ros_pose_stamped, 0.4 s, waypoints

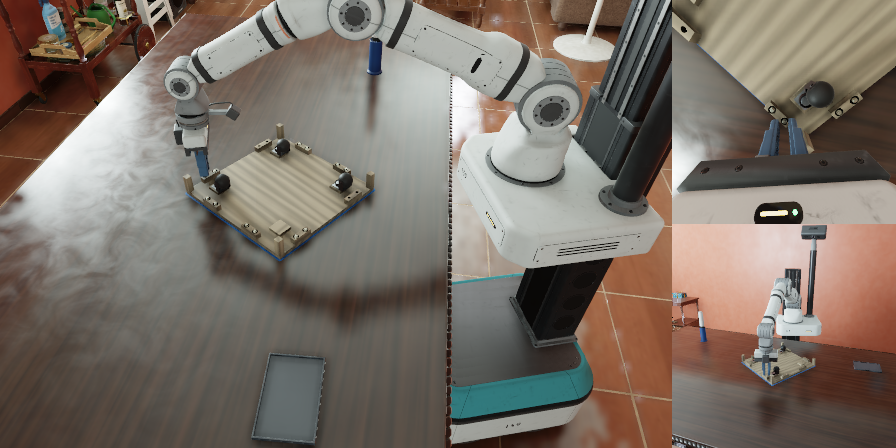R 744 -177 46, 0 0 -100, 3 100 0, 13. Base. Camera 612 829 776, -13 -72 -68, -99 17 0
pose: {position: {x: 0.7441, y: -0.1768, z: 0.0456}, orientation: {x: 0.013, y: 1.000, z: 0.002, w: 0.001}}
gripper: {position: 0.0127}
base: {forward: 0.0000, left: 0.0000, turn_left: 0.000}

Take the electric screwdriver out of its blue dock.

pose: {position: {x: 0.7444, y: -0.1769, z: 0.0480}, orientation: {x: -0.273, y: 0.962, z: 0.001, w: 0.000}}
